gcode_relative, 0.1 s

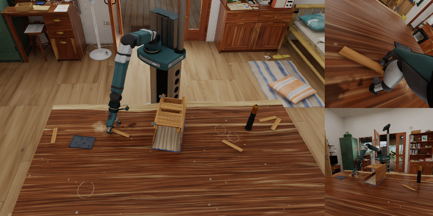R 653 188 3, -15 9 -98, 99 10 -14, 29, tips 16 17 107, 16 78 107, 7 44 74. Base. Camera 1318 1153 1282, -56 -46 -69, -65 76 1

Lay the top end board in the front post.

G91 G1 X0.5 Y7.9 Z-0.2 A0.2 B-1.1 C1.0 S28.4
